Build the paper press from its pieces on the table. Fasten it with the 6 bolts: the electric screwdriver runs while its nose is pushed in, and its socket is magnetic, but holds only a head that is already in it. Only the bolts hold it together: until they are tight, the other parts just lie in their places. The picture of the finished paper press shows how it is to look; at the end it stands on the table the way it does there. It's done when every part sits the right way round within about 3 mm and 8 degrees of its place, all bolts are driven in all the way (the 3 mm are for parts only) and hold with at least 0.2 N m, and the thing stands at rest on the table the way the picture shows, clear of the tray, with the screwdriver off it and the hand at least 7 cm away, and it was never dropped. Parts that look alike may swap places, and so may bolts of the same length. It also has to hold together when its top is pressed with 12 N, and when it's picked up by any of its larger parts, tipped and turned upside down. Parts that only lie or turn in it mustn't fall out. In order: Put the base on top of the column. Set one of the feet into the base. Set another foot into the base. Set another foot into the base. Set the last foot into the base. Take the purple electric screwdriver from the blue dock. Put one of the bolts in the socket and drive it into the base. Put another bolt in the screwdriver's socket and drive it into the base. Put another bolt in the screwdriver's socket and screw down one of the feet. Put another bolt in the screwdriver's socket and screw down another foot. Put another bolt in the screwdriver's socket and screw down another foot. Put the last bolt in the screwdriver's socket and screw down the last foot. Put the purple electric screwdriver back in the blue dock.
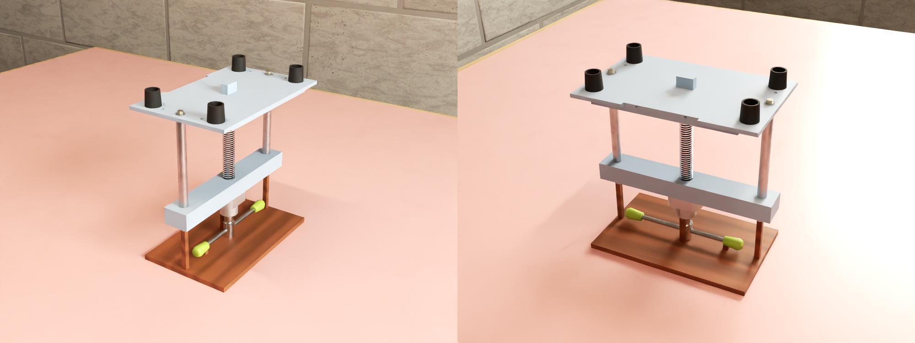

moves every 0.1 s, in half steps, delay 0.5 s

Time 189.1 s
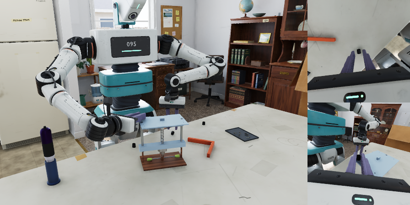C517 R485592483548514586587499451016e399554469 L522634541502600509402500519030e584555574

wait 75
L500508500506498499500
L500522500515498497500
L500528500518500497500
L502528501513500497500
L502522501
L500516500
L500510500
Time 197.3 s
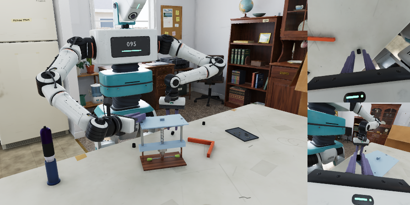C517 R485592483548514586587499451016e399554469 L522636541503599514402500518030e582556572

L500508500
hold
L500502500
L500502500500500500470
hold
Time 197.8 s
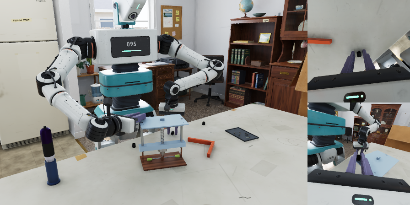C517 R485592483548513586587499451016e399554469 L522641541504598520402500518030e580559569

hold
hold
hold
hold
hold
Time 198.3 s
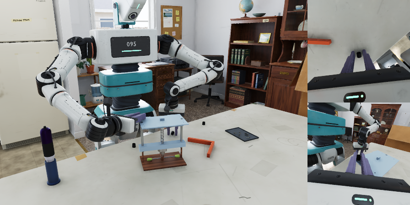C517 R485592483548513586587499451016e399554469 L522642541504598520402500518030e580559569

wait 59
R500502500499500502515
R500502500499500502514
R500502500500500500500
hold
hold
hold
R498488496 L500488500
R493468489 L500466500
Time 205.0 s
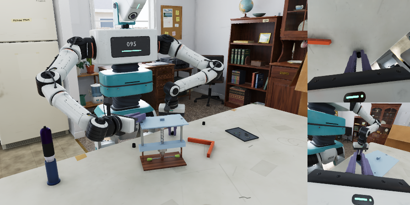C517 R485592483548514586587499451022e399554469 L522642541504598519402500518016e580559569

R487456481489500507500 L501444493496500502500
R479460478472500516500 L500430482487502507500
R472472477457498522500 L502424463474504513500
R469486478449498525500e458416492 L503420443462506518500
R469492478447498527500 L501420429454508522500
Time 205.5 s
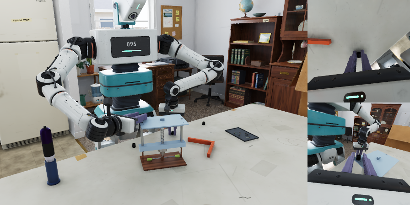C517 R484590482548514586587499451030e398553468 L522640541504598519402500518016e581558569

R469492478446498528500 L501420423448508522500
R469492475445498527500 L501418423448508522500
R467490474445498527500 L502416424447508521500
R466488472446498528500 L503416420444506521500
R467486471446498531500 L506418417444506521500
